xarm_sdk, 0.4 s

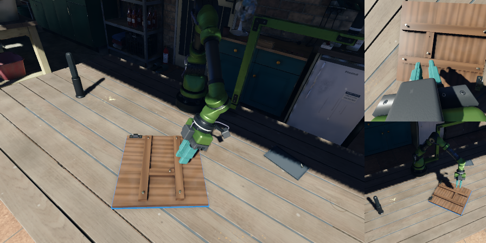R 410 215 98, 36 -22 -91, -57 -82 -3, 20. Camera 792 431 593, -67 -40 -62, -57 82 8
arm.set_servo_cartesian([410.1, 215.1, 98.5, -178.1, -24.8, -35.9])
arm.set_gripper_position(181)

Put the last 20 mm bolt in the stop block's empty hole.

arm.set_servo_cartesian([388.5, 238.1, 104.6, -178.2, -20.6, -19.4])
